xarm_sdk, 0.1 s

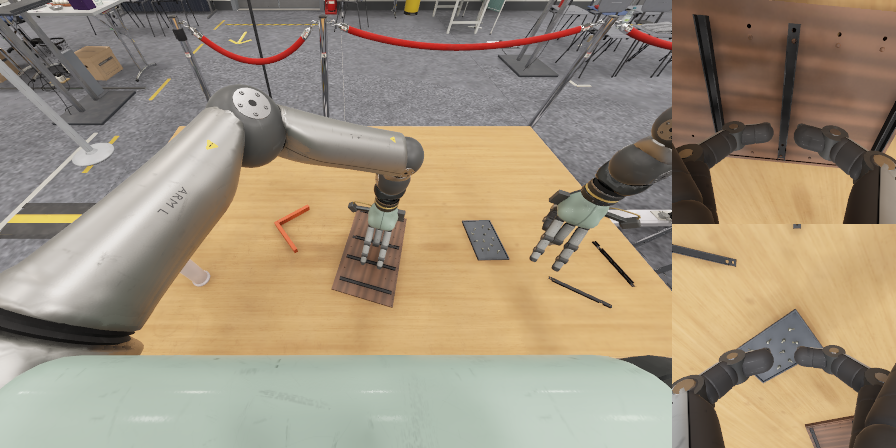R 446 -548 132, 0 0 -100, -86 50 0, 16, tips 0 -18 129, 23 103 129, 0 16 131, -23 101 131. L 491 -128 43, -5 0 -100, 96 -29 -5, 16, tips 0 17 129, 23 -102 129, 0 -16 130, -23 -102 129. Base. Head 0 55. Camera 127 0 635, 57 0 -82, 0 -100 0
right.set_servo_cartesian([445.6, -547.8, 132.3, 179.9, -0.1, -120.2])
right.set_gripper_position(107)
right.move_thumb(0.0, -17.6, 128.5)
right.move_index(23.0, 102.6, 129.1)
right.move_middle(0.0, 16.0, 130.6)
right.move_ring(-23.0, 100.6, 131.0)
left.set_servo_cartesian([491.4, -127.7, 43.5, -177.1, 0.8, 73.0])
left.set_gripper_position(105)
left.move_thumb(0.0, 17.2, 128.6)
left.move_index(23.0, -102.2, 129.4)
left.move_middle(0.0, -16.1, 130.2)
left.move_ring(-23.0, -102.4, 129.4)
base.move(0.0, 0.0, 0.0)
head.move(-0.1, 54.9)

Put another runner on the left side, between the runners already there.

right.set_servo_cartesian([445.6, -548.5, 131.6, 179.9, 0.0, -120.2])
right.set_gripper_position(110)
right.move_thumb(0.0, -17.4, 129.5)
right.move_index(23.0, 103.0, 129.3)
right.move_middle(0.0, 15.8, 131.0)
right.move_ring(-23.0, 103.6, 128.1)
left.set_servo_cartesian([491.2, -128.3, 43.3, -177.0, 0.6, 73.0])
left.set_gripper_position(104)
left.move_thumb(0.0, 17.4, 128.5)
left.move_index(23.0, -102.2, 129.8)
left.move_middle(0.0, -16.2, 130.2)
left.move_ring(-23.0, -101.8, 129.6)
base.move(-1.9, -27.5, 0.0)
